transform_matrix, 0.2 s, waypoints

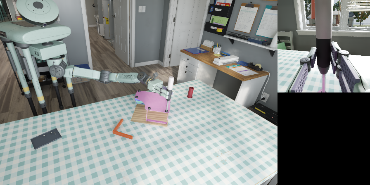R 1087 145 256, 94 -35 2, -35 -94 0, 30. Base. Camera 1407 -671 777, -46 72 -52, 83 56 3
matrix: -0.016 -0.352 0.936 1.087 0.006 -0.936 -0.352 0.145 1.000 0.000 0.017 0.256; gripper: 0.030
base: 0.000 0.000 0.000

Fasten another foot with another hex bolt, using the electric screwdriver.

matrix: -0.011 -0.353 0.936 1.088 0.005 -0.936 -0.353 0.144 1.000 0.001 0.012 0.255; gripper: 0.000
